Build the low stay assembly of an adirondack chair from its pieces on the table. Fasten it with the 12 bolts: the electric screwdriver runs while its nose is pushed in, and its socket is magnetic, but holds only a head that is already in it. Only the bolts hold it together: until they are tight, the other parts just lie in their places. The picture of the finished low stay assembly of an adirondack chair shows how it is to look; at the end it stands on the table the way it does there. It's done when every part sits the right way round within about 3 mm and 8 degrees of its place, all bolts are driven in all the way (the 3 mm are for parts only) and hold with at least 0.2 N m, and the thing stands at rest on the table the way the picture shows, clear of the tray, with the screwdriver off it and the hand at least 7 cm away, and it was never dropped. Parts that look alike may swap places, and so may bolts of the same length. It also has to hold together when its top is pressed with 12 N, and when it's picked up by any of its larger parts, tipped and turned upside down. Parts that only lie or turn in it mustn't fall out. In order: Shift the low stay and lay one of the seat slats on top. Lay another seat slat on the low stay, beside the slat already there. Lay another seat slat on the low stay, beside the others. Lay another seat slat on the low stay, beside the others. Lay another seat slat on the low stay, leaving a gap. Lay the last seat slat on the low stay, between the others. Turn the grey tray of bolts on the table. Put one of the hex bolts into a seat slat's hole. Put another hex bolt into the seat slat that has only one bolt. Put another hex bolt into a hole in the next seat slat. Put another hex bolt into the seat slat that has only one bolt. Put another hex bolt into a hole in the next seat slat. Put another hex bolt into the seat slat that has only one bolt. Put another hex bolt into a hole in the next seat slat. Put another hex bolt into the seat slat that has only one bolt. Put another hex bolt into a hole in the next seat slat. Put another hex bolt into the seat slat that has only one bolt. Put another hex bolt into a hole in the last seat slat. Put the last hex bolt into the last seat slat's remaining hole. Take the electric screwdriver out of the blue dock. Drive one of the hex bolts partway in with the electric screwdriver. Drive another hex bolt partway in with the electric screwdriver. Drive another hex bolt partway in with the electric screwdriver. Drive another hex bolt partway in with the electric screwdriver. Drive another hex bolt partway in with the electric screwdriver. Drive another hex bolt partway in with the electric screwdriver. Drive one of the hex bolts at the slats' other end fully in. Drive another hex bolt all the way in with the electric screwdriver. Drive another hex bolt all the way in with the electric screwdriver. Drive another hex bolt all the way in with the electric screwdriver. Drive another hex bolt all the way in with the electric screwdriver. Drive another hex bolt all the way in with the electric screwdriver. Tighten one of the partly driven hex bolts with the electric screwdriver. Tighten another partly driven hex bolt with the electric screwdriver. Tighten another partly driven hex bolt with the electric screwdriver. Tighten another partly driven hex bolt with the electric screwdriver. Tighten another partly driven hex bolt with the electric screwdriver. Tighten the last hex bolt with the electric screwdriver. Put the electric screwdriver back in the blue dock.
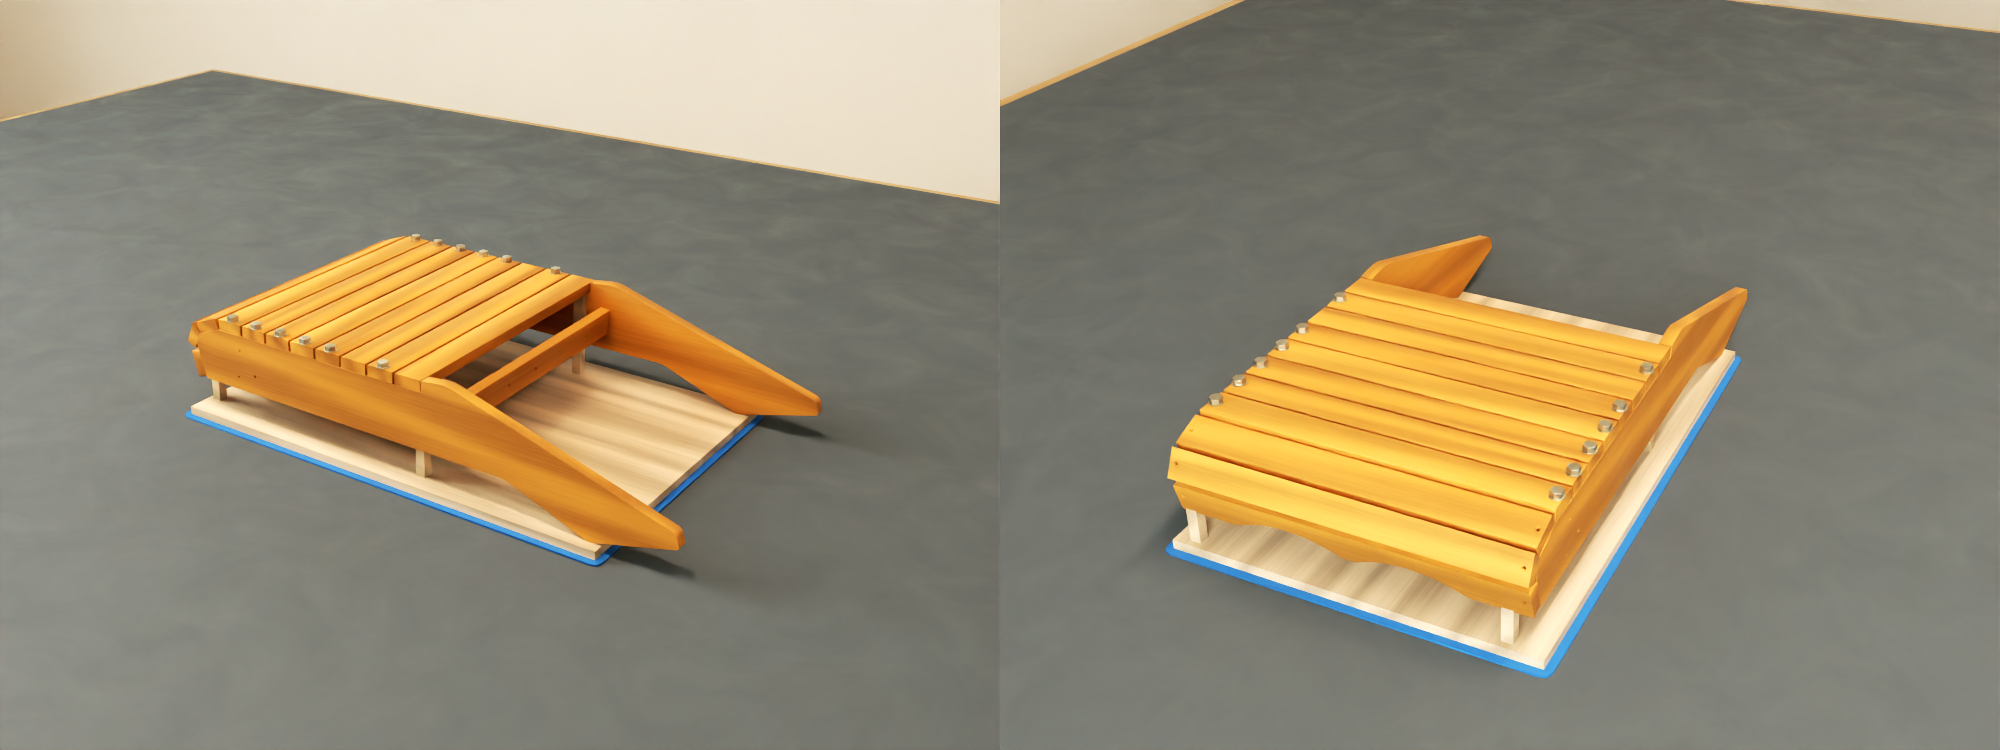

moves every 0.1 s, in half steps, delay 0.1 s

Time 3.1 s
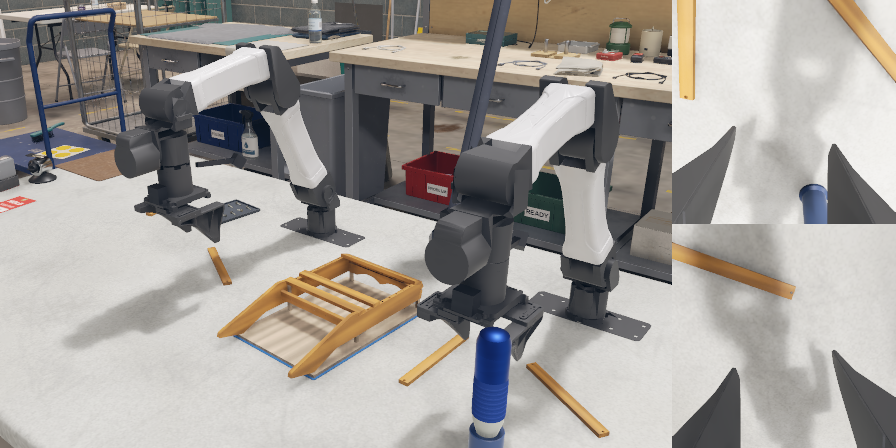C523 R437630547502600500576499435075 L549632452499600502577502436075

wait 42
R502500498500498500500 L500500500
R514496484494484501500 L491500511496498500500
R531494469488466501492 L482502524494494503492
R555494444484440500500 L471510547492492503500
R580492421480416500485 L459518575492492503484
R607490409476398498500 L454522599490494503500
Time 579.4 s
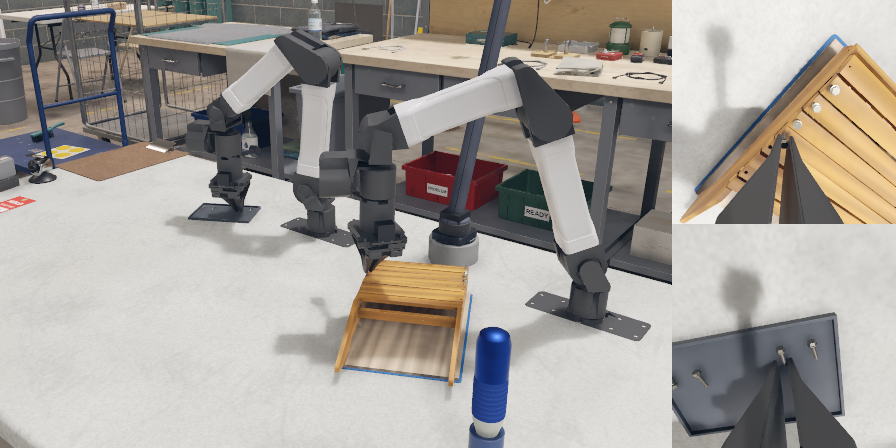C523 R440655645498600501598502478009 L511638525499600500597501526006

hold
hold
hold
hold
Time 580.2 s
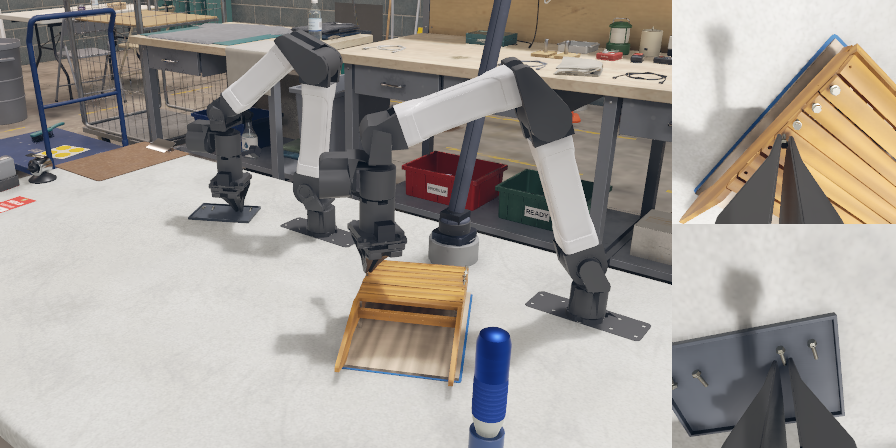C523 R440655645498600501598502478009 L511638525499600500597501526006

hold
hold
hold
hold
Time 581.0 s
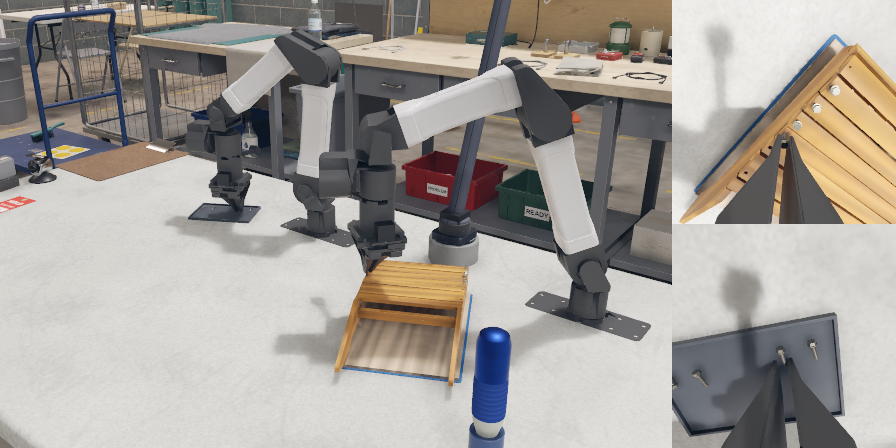C523 R440655645498600501598502478009 L511638525499600500597501526006

hold
hold
hold
hold
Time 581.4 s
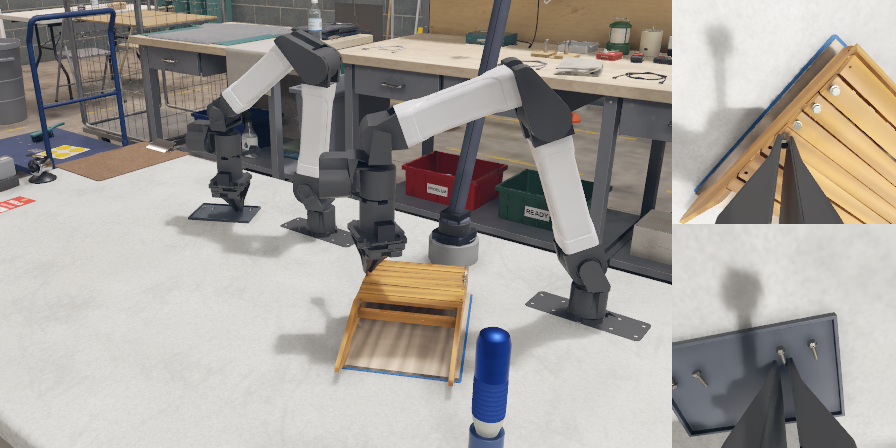C523 R440655645498600501598502478009 L511638525499600500597501526006

hold
hold
hold
hold
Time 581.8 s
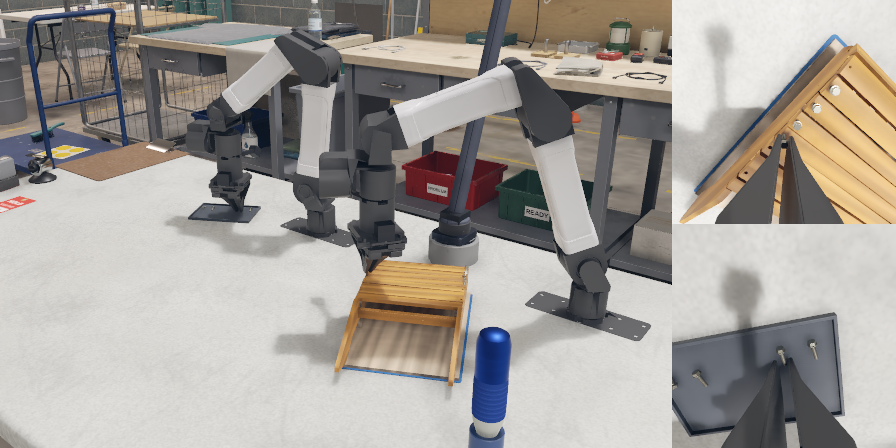C523 R440655645498600501598502478009 L511638525499600500597501526006

hold
hold
hold
hold
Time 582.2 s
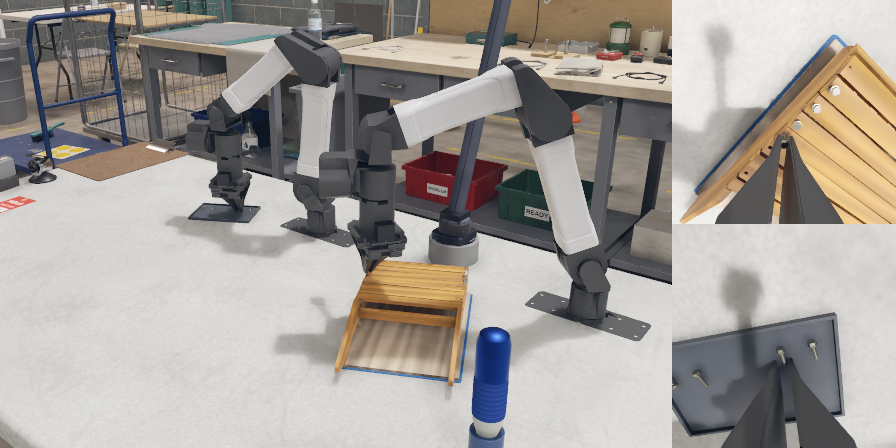C523 R440655645498600501598502478009 L511638525499600500597501526006

hold
hold
hold
hold
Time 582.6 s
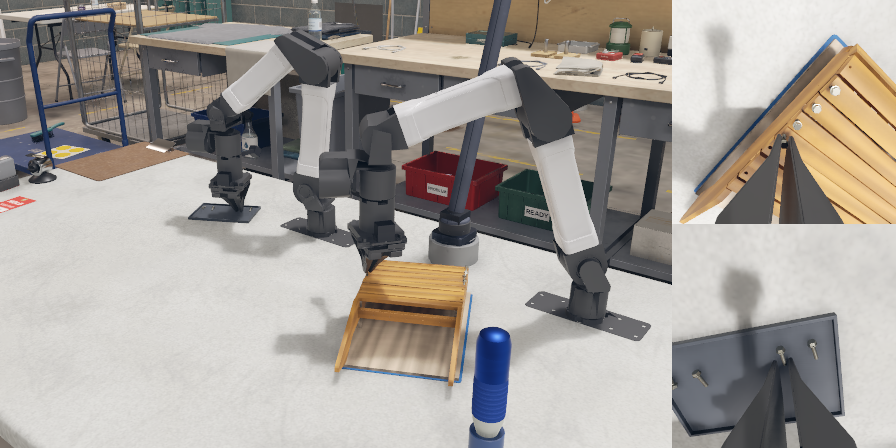C523 R440655645498600501598502478009 L511638525499600500597501526006

hold
hold
hold
hold
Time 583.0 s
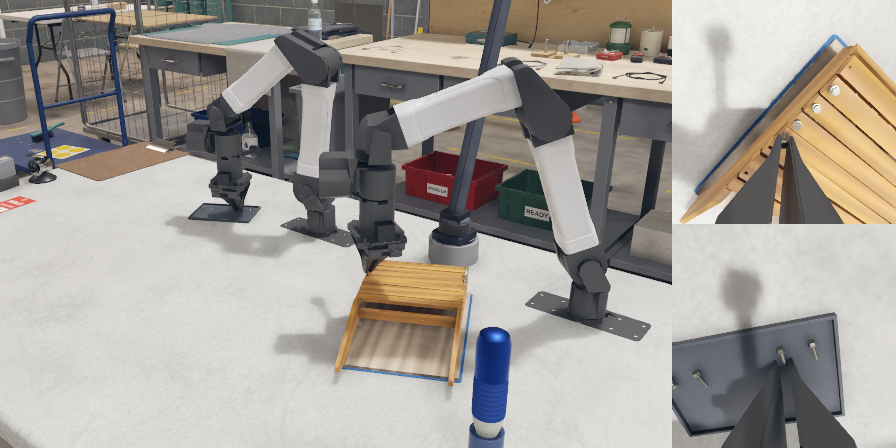C523 R440655645498600501598502478009 L511638525499600500597501526006

hold
hold
hold
hold
